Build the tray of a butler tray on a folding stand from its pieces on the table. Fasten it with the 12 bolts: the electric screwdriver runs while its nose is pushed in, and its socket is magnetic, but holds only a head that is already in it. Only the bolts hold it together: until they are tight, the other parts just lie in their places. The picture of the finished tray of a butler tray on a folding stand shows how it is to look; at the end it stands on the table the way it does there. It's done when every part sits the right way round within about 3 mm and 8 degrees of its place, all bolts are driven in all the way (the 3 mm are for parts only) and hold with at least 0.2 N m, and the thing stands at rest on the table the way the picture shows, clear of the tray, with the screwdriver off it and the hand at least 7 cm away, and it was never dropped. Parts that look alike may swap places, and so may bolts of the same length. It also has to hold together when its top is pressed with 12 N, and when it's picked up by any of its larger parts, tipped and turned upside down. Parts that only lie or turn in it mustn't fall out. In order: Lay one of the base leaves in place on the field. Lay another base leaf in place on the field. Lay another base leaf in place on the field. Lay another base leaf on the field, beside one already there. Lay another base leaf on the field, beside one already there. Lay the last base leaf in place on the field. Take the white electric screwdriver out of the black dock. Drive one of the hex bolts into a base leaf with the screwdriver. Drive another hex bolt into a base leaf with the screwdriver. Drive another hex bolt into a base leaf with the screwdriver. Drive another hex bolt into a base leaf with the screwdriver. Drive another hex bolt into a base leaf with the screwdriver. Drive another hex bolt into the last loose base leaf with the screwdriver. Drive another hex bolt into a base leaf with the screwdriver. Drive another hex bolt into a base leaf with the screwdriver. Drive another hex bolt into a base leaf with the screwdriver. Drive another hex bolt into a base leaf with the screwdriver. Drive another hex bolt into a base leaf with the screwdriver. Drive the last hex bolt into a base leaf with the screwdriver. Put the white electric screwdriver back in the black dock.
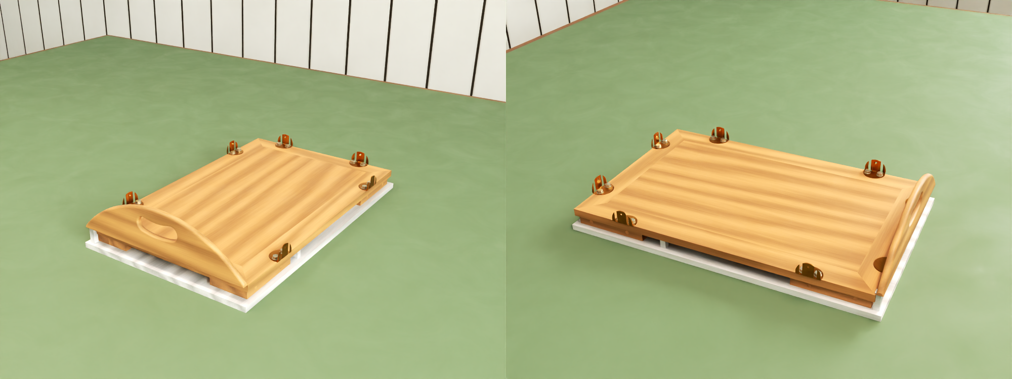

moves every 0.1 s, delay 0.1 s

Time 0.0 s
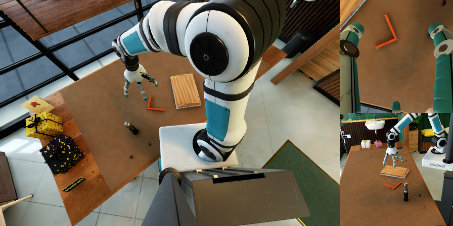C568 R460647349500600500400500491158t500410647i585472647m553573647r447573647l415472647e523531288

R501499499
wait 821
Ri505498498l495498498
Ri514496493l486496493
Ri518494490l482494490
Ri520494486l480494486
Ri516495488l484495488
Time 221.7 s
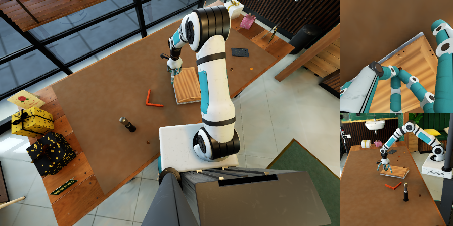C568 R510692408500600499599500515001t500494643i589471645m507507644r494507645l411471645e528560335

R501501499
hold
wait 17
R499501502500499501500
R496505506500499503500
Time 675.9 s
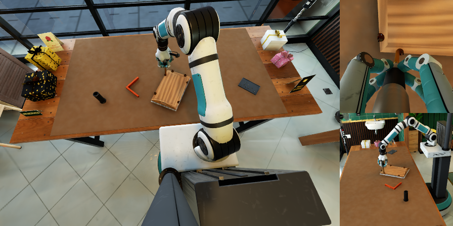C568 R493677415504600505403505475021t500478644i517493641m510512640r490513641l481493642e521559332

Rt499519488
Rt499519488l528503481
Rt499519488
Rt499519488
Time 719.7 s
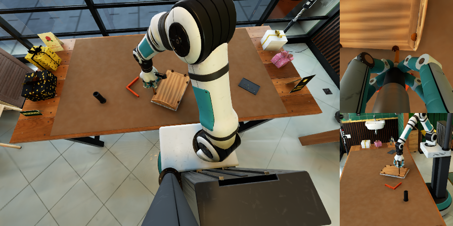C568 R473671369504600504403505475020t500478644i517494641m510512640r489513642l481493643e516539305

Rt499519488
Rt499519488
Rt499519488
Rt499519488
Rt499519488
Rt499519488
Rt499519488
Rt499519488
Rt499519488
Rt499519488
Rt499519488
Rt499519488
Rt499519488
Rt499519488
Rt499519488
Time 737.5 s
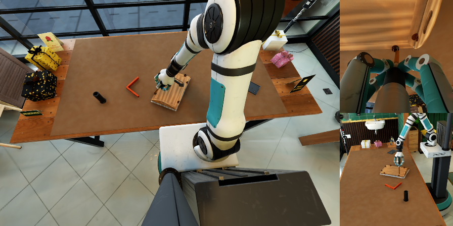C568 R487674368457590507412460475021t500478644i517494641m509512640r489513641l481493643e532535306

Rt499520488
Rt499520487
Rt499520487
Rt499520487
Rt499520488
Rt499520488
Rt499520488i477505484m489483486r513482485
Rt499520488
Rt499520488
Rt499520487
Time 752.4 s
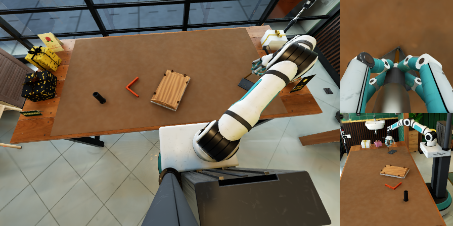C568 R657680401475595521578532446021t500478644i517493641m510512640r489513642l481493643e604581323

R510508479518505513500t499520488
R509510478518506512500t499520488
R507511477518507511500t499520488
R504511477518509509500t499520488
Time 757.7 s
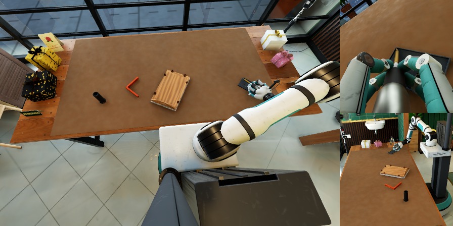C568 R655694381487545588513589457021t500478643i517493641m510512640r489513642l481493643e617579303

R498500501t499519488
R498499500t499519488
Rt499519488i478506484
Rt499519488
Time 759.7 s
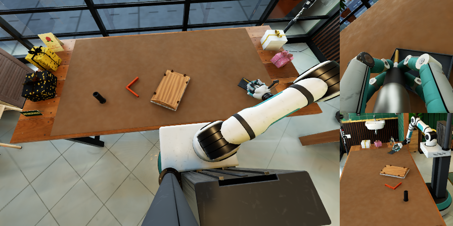C568 R654695383488545589511589457021t500478644i517493641m510512640r489513642l481493643e616579304

R500501502t499520488
R499501502499499498500t499519488
R499501502500494490500t499520488
R499501501501490482500t499520488
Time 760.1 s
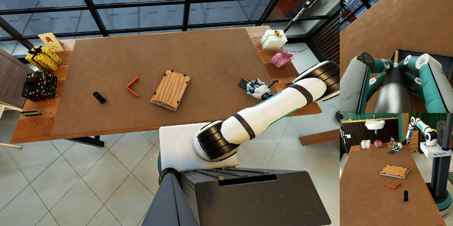C568 R655695384487544589515589457020t500478644i517493641m510512640r489513641l481493643e617580304

R499500501501488478500t499520488l526505482
R499500501501487478500t499520488
R499500501501486478500t499520488
R498500501501488480500t499520488
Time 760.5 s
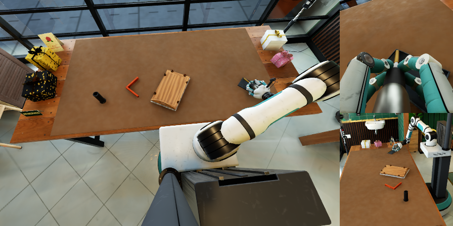C568 R655695384486545588553579468020t500478644i517493641m510512640r490513642l481493643e617580304

R498499501500493488500t499520488
Rt499519488
R498498502498498499500t499519488
Rt499519488
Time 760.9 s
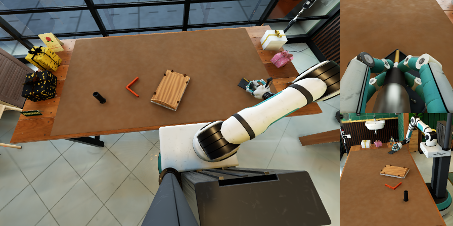C568 R655695384486546588562573472021t500478643i517493641m510512640r490513642l481493643e616579304

R498498501t499519488
R498497500t499519488
R498497498t499519488
R499497496t499519488
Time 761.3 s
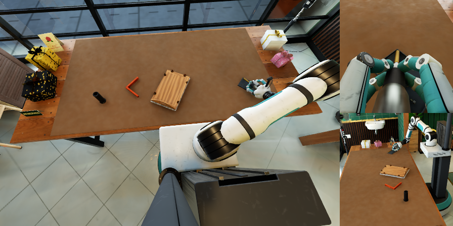C568 R655694384485547587563572471021t500478643i517494641m510512640r489513642l481493643e616578304

R500497493500500500500t499519488
R500497491t499519488
R500497491t499519488
R500496493t499519488
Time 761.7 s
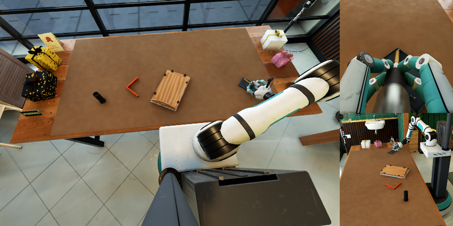C568 R655694381485547587563572471021t500478643i517494641m510512640r489513642l481493643e616578302

R500497496t499519488
Rt499519488
Rt499519488
R499498499t499519488
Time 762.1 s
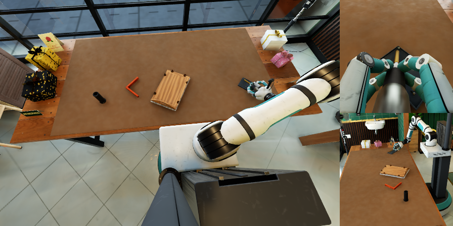C568 R655694380485547587563572471021t500478643i517494641m510512640r489513642l481493643e616577302

Rt499519488
Rt499519488
Rt499519488
Rt499519488
Rt499519488
Rt499519488
Rt499519488
Rt499519488
Rt499519488
Rt499519488
Rt499519488
Rt499519488
Rt499519488
Rt499519488
Rt499519488
Rt499519488
Rt499519488
Rt499519488
Rt499519488
Rt499519488
Rt499519488
Rt499519488
Rt499519488
Rt499519488
Rt499519488
Rt499519488
Rt499519488
Rt499519488
Rt499519488
Rt499519488
Rt499519488
R501497500500498500500t499519488
R507493502498492498500t499519488
R512490505495486496500t499519488
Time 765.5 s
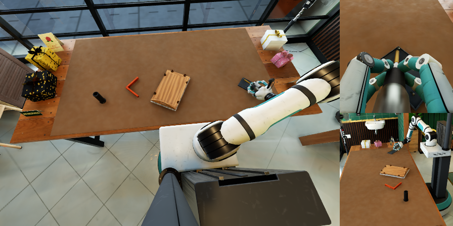C568 R656693380481548586565571474021t500478643i517494641m510512640r489513642l481493643e617578302

R513488509493482494500t499519488
R511488512491480493500t499519488
R509486514489481492500t499519488
R508484516487482490500t499519488
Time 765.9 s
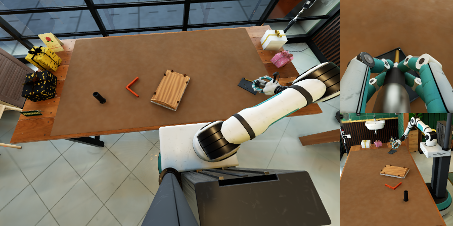C568 R661689385464561570578562486021t500478643i517494641m510512640r489513642l481493643e616581305

R506484517487483489500t499519488
R503484517487485489500t499519488
R500484517486487489500t499519488
R497484517486488489500t499519488
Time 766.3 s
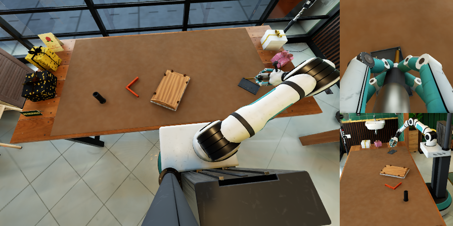C568 R663683392462580547589546494021t500478643i517494641m510512640r489513642l481493643e613583313

R495486517486489488500t499519488
R493487516486490488500t499519488
R491489516486491488500t499519488
R489491516487492487500t499519488
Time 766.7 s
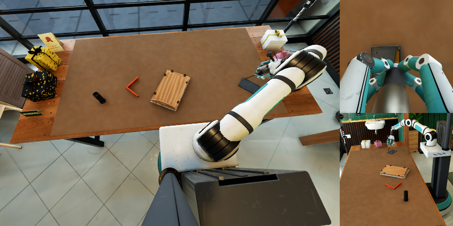C568 R660678399474594520596527501020t500478643i517494641m510512640r489513642l481493643e607584321

R489492515487493487500t499519488
R489492514488494488500t499519488
R488495513488494488500t499519488r512481484
R488495511490495488500t499519488
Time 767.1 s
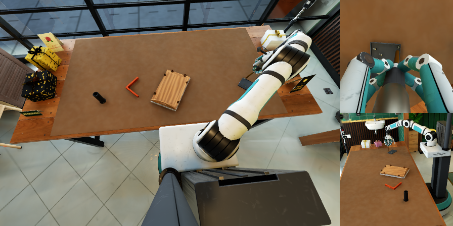C568 R657677405489599502599511507020t500478643i517494641m510512640r489513642l481493643e599586329

R492496506494497493500t499519488
Rt499519488
Rt499519488
Rt499519488
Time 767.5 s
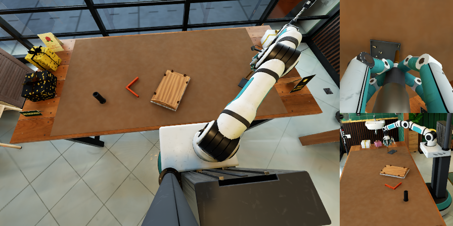C568 R655676406495600496599506509020t500478643i517494641m510512640r489513641l481493643e597586332

Rt499519488
Rt499519488
Rt499519488
Rt499519488
Rt499519488
Rt499519488
Rt499519488
Rt499519488
Rt499519488
Rt499519488
Rt499519488
Rt499519488
Rt499519488
Rt499519488
Rt499519488
Rt499519488
Rt499519488
Rt499519489
Rt499519489
Rt499519488
Rt499519488
Rt499519488
Rt499519488
Rt499519488
Rt499519488
Rt499519489
Rt499519489
Rt499519488
Rt499519488
Rt499519488
Rt499519488
Rt499519488
Rt499519489
Rt499519489
Rt499519488i478505485
Rt499519488
Rt499519488
R498499500t499519489
R495502501t499519489
R493504502t499519488
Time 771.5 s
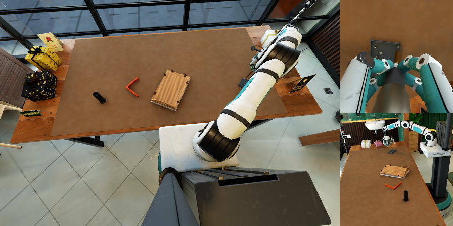C568 R655677407495600496599506509020t500478644i517493641m510512640r489513641l481493643e597586332

R494504502500500499500t499519488
R496504501t499519488
R498503500t499519488
R499502499t499519489
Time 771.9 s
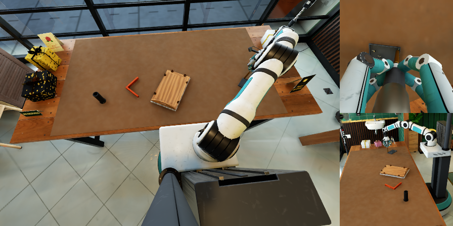C568 R653680407495600496599505509020t500478643i517493641m510512640r489513641l481493643e596587333

R499500499t499519489
R499499498t499519488
Rt499519488
R499499498500504500500t499519489
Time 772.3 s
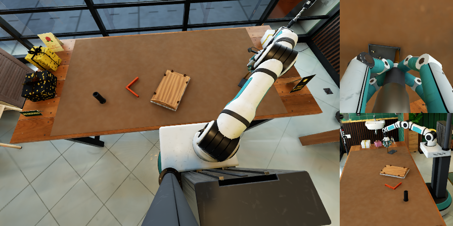C568 R653681407495600496599505509020t500478643i517493641m510512640r489513641l481493643e596587333

R499499497500514500500t499519489
R499499495500522500500t499519489
R499499494500525500500t499519489
R498499494500526500500t499519489
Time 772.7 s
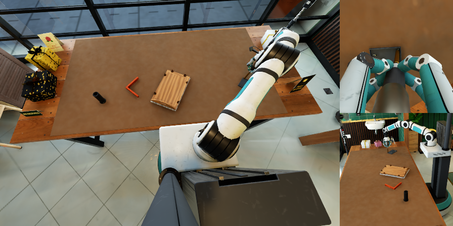C568 R653681406495600498598505481020t500478644i517493641m510512640r489513641l481493643e596585332

R498499494500526500500t499519489
R499498496500522500500t499519489
R499498500500511500500t499519489
R499498504500503500500t499519489
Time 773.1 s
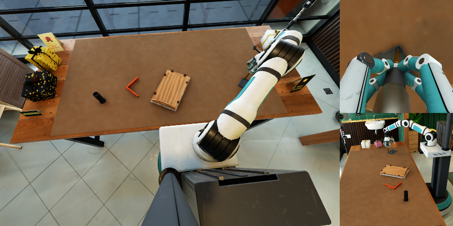C568 R653681405494600499588505452020t500478644i517493641m510512640r489513641l481493643e596583331

R499499505t499519489
R499499503t499519489
Rt499519488
R499498500t499519489
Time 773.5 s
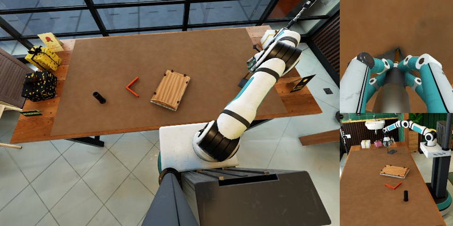C568 R653681407494600499588505452020t500478643i517493641m510512640r489513641l481493643e596585332

R499496500t499519489
R499494499t499519489i478506486
R500491498t499519488
R502491496503500502500t499519488
R507495490508500508500t499519488
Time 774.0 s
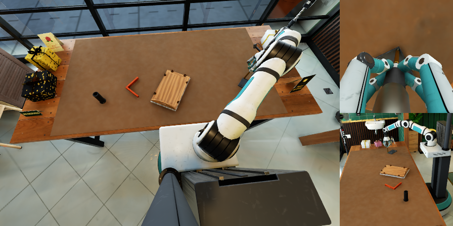C568 R653679407494600500588505452020t500478644i517494641m510512640r489513641l481493643e597583331

R512499483512500512500t499519488
R514501481515501513500t499519488
R512503481516502513500t499519488
R510505479517502513500t499519488
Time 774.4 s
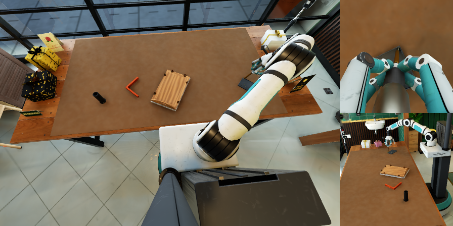C568 R657679401477596518584529455020t500478643i517494641m510512640r489513641l481493643e604581322

R509507478518503512500t499519488
R508509478519505511500t499519488
R506511478519507510500t499519488
R504513478518508508500t499519488
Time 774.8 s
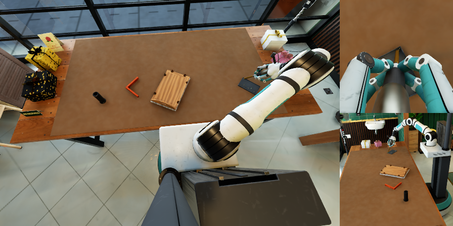C568 R661683393463582545574554461020t500478643i517494641m510512640r489513641l481493643e612581313

R501513479518509506500t499519488
R497512480517510505500t499519488
R494510481515511504500t499519488
R491509483514511503500t499519488
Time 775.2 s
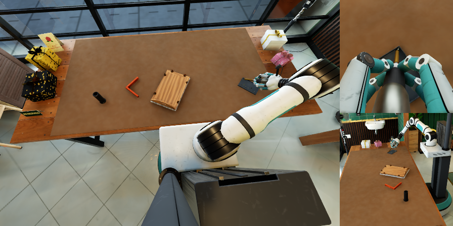C568 R661689385465563569564570468020t500478643i517494641m510512640r489513641l481493643e616580305

R489507486513512501500t499519488
R488506488511514499500t499519488
R489505490508512498500t499519488
R493503494504506499500t499519488
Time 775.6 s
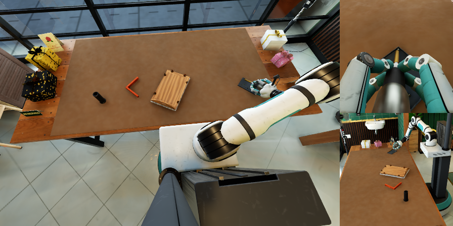C568 R657692380480549585557576470020t500478643i517494641m510512640r489513641l481493643e617578301

Rt498519489m489483486
R500498500t498519488
Rt498519488
Rt498519488
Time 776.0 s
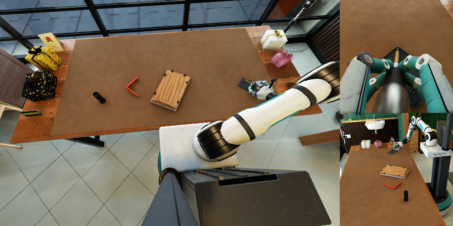C568 R656693380483547586557576470020t500478643i517494641m510512640r489513641l481493643e617578301

Rt498519488
Rt498519488
Rt498519488
Rt498519488
Rt498519488
Rt498519488
Rt498519488
Rt498519488
Rt498519488
Rt498519488r513481484
Rt498519488i478505485
Rt498519488
Rt498519488l526505481
Rt498519488
Rt498519488
Rt498519489
Rt498519489
Rt498519489
Rt498519489
Rt498519489
Rt498519488
Rt498519488
Rt498519488
Rt498519489
Rt498519489
Rt498519489
Rt498519488
Rt498519488
Rt498519488
Rt498519489
Rt498519489
R499499500t498519488
R498500502500500499500t498519488
R497501504500500498500t498519488
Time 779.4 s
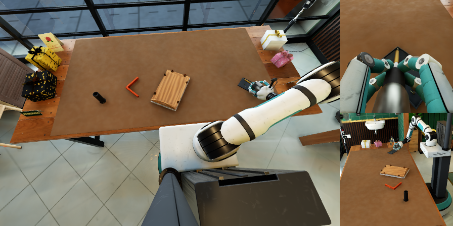C568 R656693380483547586557576470020t500478643i517494641m510512640r490513641l481494642e617578302

R497501504t498519489
R498501503500500499500t498519489
R499501503t498519488
Rt498519488
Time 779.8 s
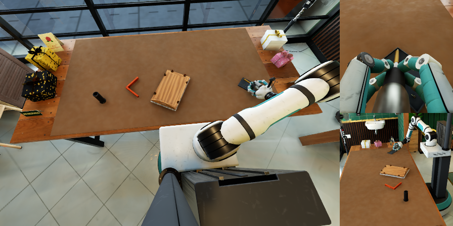C568 R656694382484548586559575470020t500479643i517494641m510512640r490513641l481494642e617579303

R498499500t498519488
Rt498519489
R499498499t498519489
Rt498519488i478506485m488483485r512481484
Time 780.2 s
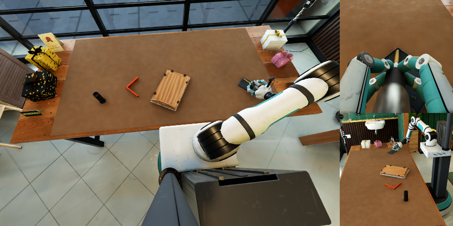C568 R655694383484548586559575470020t500479643i517494641m509512640r489513641l481493642e616579303

Rt498519488
Rt498519488
Rt498519489
Rt498519489
Rt498519489
Rt498519488
Rt498519488
Rt498519488
Rt498519489
Rt498519489
Rt498519488
Rt498519488
R499499500t498519488
R500500501t498519489
R500501501t498518489
R499500502t498519489
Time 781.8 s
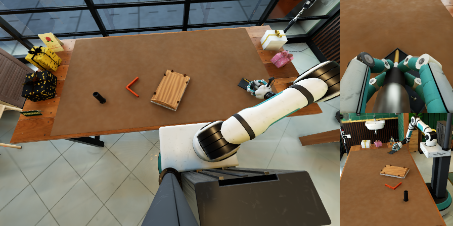C568 R656695383484547587559575470020t500478643i517494641m510512640r489513641l481493642e617580304

R498500503t498519489l526505482
R499500502t498519489
R499500501498503504500t498519489
R499501502497508512500t498519489
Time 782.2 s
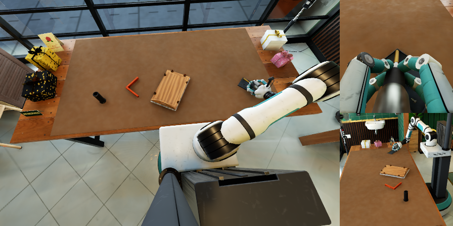C568 R656695384484547587556577469020t500478643i517493641m510512640r489513641l481493642e617580304

R499501501496511519500t498519489
R499501501496512521500t498519489
R498500501496513522500t498519489
R498500501496513522500t498519489
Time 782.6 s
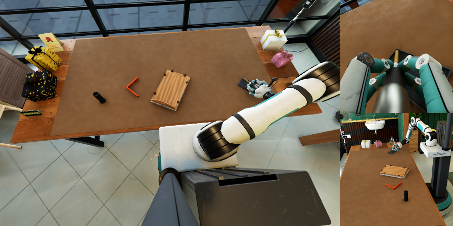C568 R655695384484546588524588459020t500478643i517494641m509512640r489513641l481493642e617580304

R498500501496513521500t498519489
R498500500496513521500t498519489
R498500500496513522500t498519489
R498499500496513522500t498519489
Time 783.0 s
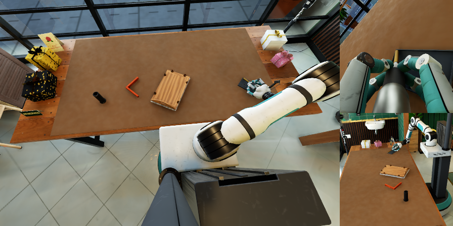C568 R655695384486544589486588454020t500478643i517494641m510512640r489513641l481493642e617580304

R499499500496513522500t498519489
R499499500496513521500t498519489
R499499500496510517500t498519489
R499499501498505509500t498519489
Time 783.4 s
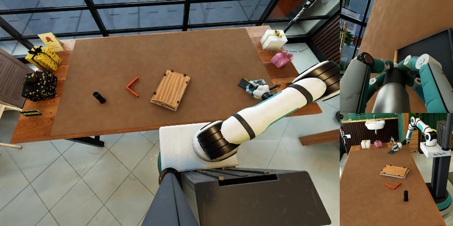C568 R655695384488544589453576456020t500478643i517494641m509512640r489513641l481493642e616580304

R499499501499502502500t498519489
R499498501t498519489
Rt498519489
R499497501t498519489
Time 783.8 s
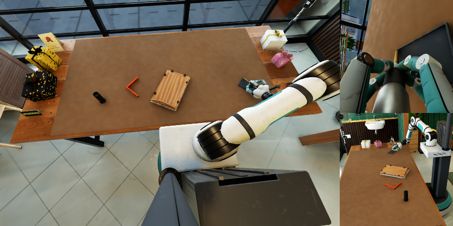C568 R655695384489545589450575456020t500479643i517494641m509512640r489513641l481493642e616579305

R500496500t498519489
R500496498t498518488
R501496494t498518488
R501496492t498519488
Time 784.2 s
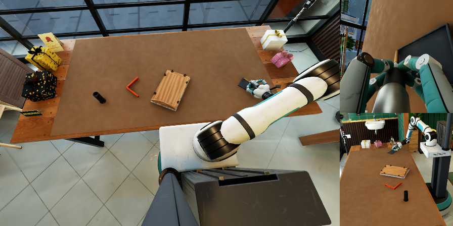C568 R655694383489545589450575456020t500479643i517494641m509512640r489513641l481494642e616578304

R501496491t498518489
R500497492t498518489
R499498493t498518489
R499498496t498518489
